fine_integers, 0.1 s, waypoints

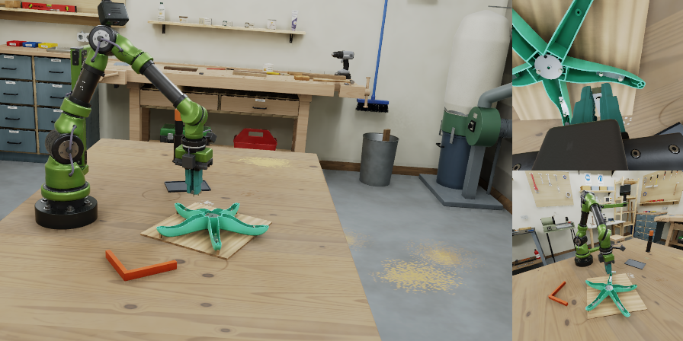R 362 13 113, 2 8 -100, -96 28 0, 11. Camera 527 -1404 626, 1 95 -30, 100 2 7
36214,1286,11292,-18445,24608,768,1111

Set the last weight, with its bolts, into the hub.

35987,-342,11396,-16510,26071,484,6
